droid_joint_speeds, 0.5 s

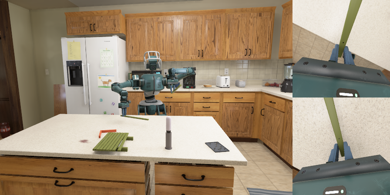R joints 83 49 -89 68 -95 80 149, 572 -372 76, 8 -1 -100, 77 -64 7, 17. L joints 119 35 -102 100 -75 87 -117, 472 135 276, 17 0 -99, 0 -100 0, 17. Torso joints 327. Base. Camera 2399 -407 542, -98 13 -16, 14 99 -2

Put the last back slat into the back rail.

[0.02, 0.03, 0.00, 0.10, -0.02, 0.01, -0.27, 1.00, 0.00, 0.00, 0.00, 0.00, 0.00, 0.00, 0.00, 1.00, 0.000, 0.000, 0.000, 0.000]
